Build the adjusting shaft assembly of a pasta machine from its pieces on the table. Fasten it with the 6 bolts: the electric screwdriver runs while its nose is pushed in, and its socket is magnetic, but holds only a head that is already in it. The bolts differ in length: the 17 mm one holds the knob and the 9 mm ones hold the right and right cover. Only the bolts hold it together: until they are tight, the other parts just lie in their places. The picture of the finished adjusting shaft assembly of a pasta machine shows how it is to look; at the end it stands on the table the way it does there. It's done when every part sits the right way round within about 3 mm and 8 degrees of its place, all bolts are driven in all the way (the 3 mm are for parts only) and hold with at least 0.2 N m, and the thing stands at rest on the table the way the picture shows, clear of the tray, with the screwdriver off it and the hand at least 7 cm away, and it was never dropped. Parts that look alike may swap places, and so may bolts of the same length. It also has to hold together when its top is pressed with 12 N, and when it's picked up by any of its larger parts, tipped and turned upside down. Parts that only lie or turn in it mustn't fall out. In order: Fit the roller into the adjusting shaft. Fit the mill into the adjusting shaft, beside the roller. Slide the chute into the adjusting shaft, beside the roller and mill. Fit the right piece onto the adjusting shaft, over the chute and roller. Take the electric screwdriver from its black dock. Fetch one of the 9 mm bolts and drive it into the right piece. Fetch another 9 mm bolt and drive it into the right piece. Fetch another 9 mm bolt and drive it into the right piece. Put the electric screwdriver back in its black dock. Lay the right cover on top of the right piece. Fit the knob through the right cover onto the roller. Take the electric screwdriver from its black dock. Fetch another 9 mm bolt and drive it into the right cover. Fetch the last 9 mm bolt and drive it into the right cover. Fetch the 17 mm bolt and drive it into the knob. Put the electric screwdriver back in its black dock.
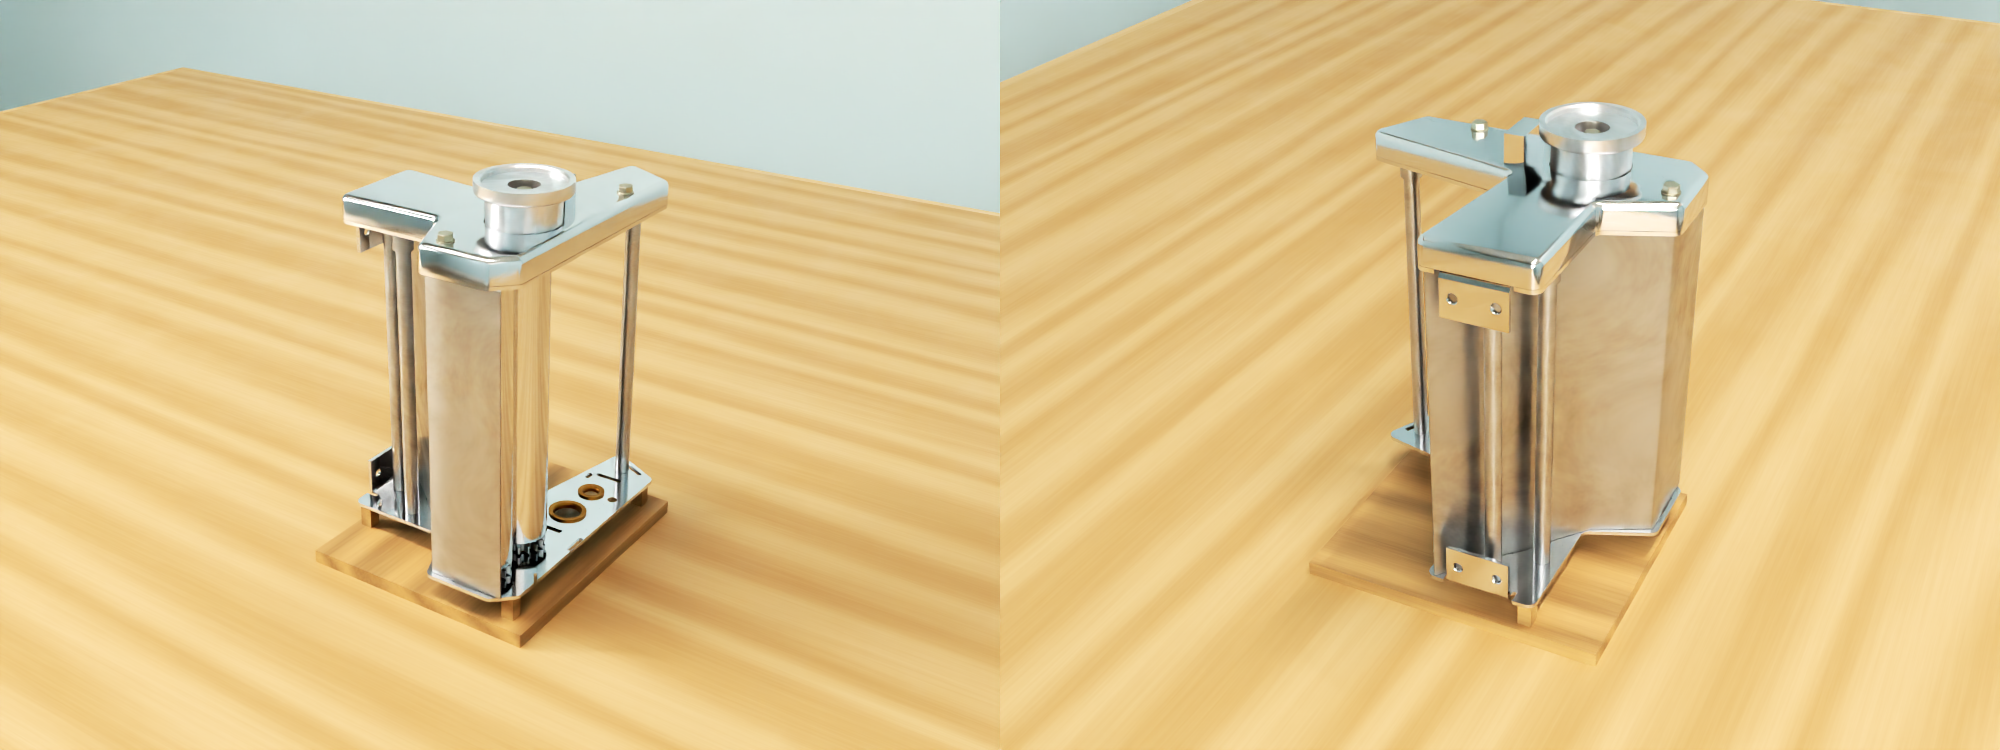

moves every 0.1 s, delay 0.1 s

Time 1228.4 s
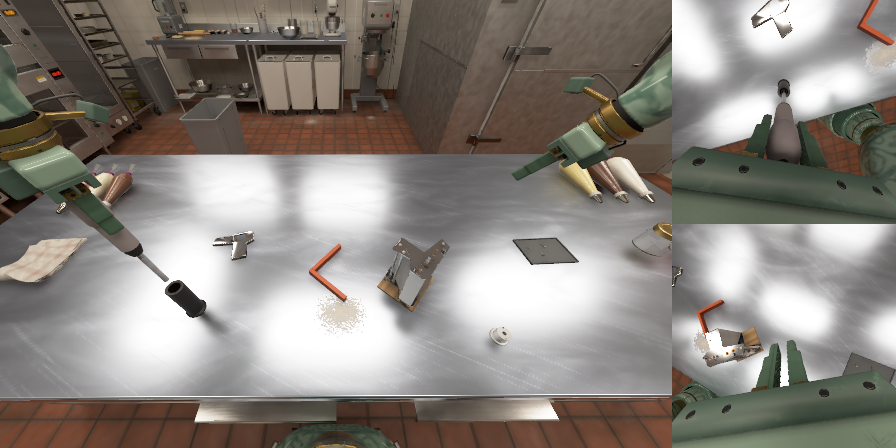C546 R597568349467588534579506561010e630529259 L410565310501600499586499448034e367524253 E500546

L500513501
L500519500
L500523499
L501526499
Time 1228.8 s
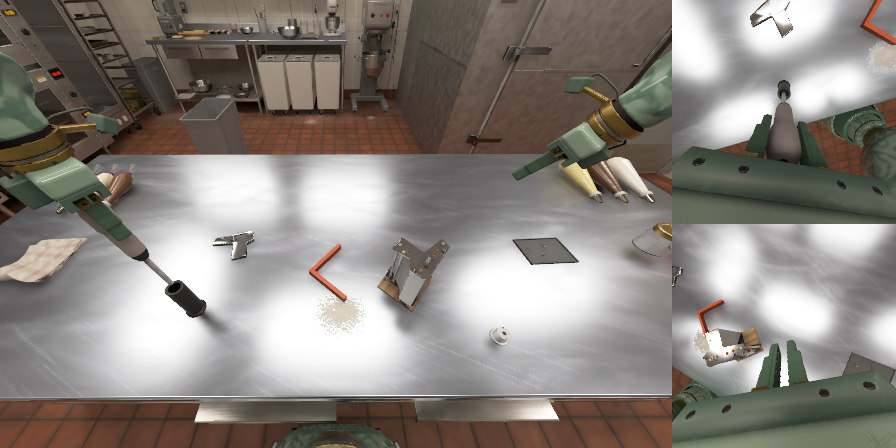C546 R597568349467588534579506561010e630529259 L410570310501600499586499448034e367526253 E500546

L501526499
L501527499
L500527499
L499526499
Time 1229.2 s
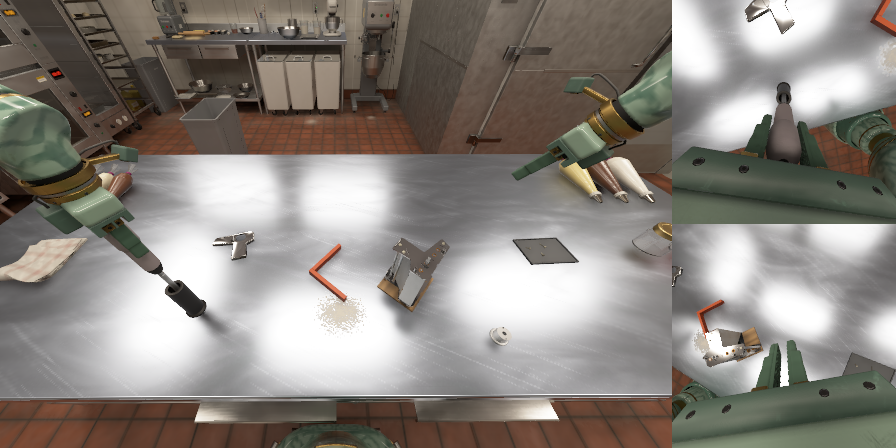C546 R597568349467588534579506561010e630529259 L411582310501600499586499448034e366530253 E500546

L499525499
L499524499
L499522500
L499513500
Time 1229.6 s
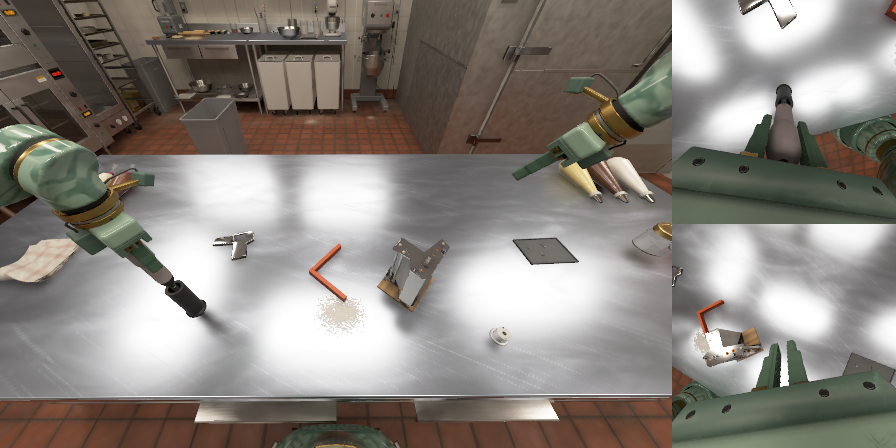C546 R597568349467588534579506561010e630529259 L410592310501600499586499448034e366534253 E500546

hold
hold
L500499500500500501500
hold
